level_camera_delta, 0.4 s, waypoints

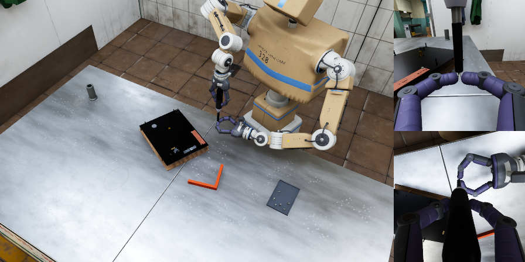R 99 1055 1108, -1 100 -2, 72 -1 -70, 22, tips 0 -19 145, 0 19 146. L 96 1192 1109, -87 3 49, 49 0 87, 3, tips 0 11 130, 0 -9 131. Base. Camera 1270, 0 75 66, 100 0 0

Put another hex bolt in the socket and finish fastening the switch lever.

R500499500500500500485t500529485i500459476 L500500500500500500506t500503500i500496500
